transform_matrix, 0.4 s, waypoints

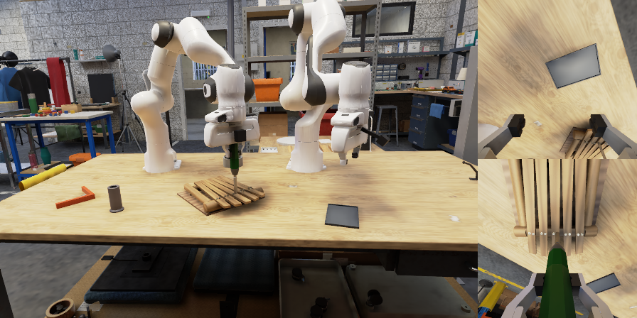R 484 70 190, 1 1 -100, -65 76 0, 29. L 520 440 180, -1 0 -100, 82 -57 0, 80. Camera 1460 198 436, -96 -11 -26, -10 99 -4
right matrix: -0.764 -0.646 0.010 0.484 -0.646 0.764 0.005 0.070 -0.011 -0.002 -1.000 0.190; gripper: 0.029
left matrix: 0.572 0.820 -0.008 0.520 0.820 -0.572 -0.002 0.440 -0.006 -0.005 -1.000 0.180; gripper: 0.080

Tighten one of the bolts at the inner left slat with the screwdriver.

right matrix: -0.764 -0.645 0.003 0.484 -0.645 0.764 -0.001 0.070 -0.002 -0.003 -1.000 0.196; gripper: 0.000
